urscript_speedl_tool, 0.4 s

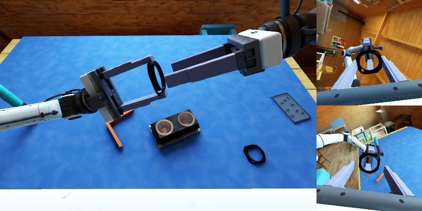R 36 229 239, -91 41 -1, 20 46 87, 90. L -7 247 240, 90 -43 1, -37 -78 50, 73. Base. Head 0 56. Camera 605, 0 83 56, 100 0 0

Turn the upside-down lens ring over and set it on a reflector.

speedl(in_tool([0.001, 0.001, 0.058, 0.00, 0.00, 0.00]), a=5) # right
rq_move(76) # right
speedl(in_tool([0.000, 0.000, 0.000, 0.00, 0.00, 0.00]), a=5) # left
rq_move(120) # left
set_base([0.000, 0.000, 0.000])
set_head([0.00, 0.00])
